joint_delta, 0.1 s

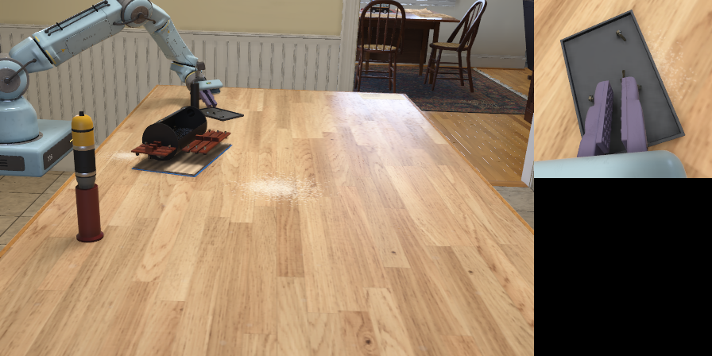R joints -29 58 28 84 -113 103 -72, 586 300 33, 54 -64 -55, -77 -64 0, 10. Torso joints 403. Base. Camera 844 -1648 488, -3 94 -34, 100 4 3

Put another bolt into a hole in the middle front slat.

R512497505521491475508500
